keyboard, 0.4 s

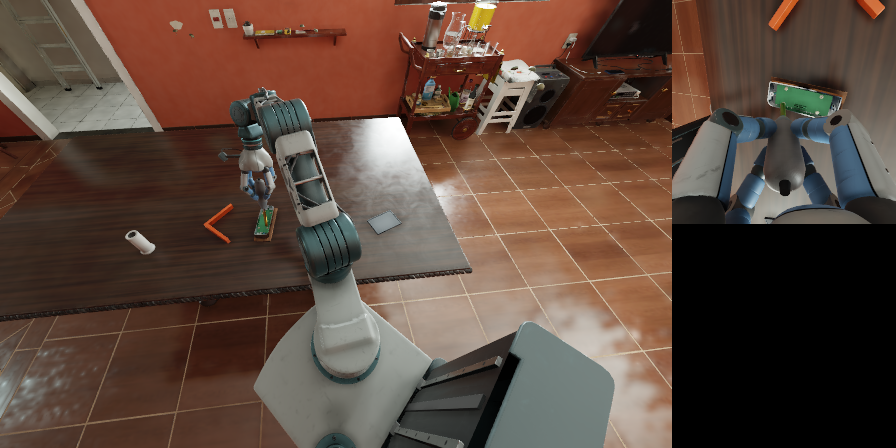R -259 631 611, 0 95 -33, 60 26 75, 27, tips 0 -24 156, 23 0 156, 0 22 156, -23 0 156. Base. Head -48 53. Camera 796, 0 80 60, 100 0 0

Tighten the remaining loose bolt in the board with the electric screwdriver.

> r13 w17 i15 e3 l1 x15 ring 0 0 1
